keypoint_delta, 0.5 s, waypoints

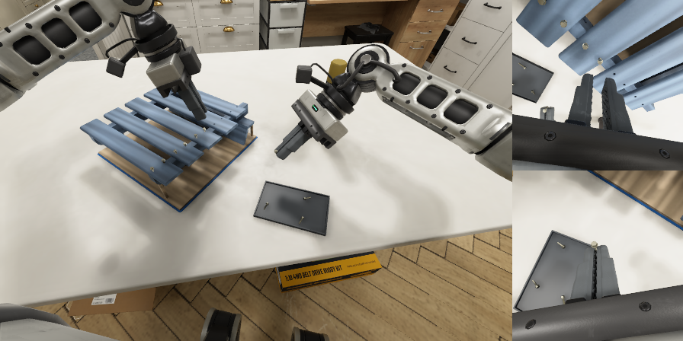R 55 319 330, -65 73 -19, -28 0 96, 2. L -118 262 394, 30 95 2, -7 0 100, 12. Base. Head 11 49. Camera 407, 0 75 66, 100 0 0

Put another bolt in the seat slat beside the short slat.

R504511507446448530455447522 L587483472510496500509496500 B500500500
